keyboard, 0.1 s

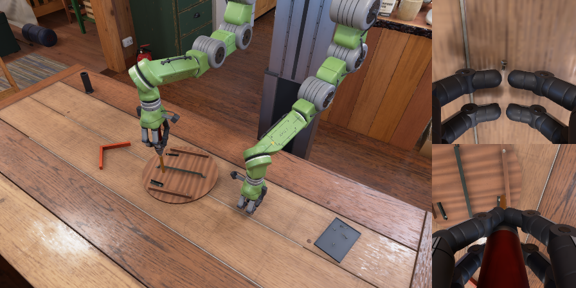R -196 694 763, 1 100 -1, -34 -1 -94, 0, tips 20 -5 145, 18 6 145, -18 8 145, -18 -11 146. L 125 937 684, 0 100 1, 57 0 82, 5, tips 18 11 131, 18 -10 130, -18 -10 131, -18 10 131. Base. Camera 1710, 0 68 74, 100 0 0

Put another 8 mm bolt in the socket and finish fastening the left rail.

L> a1 f3 s1 e1
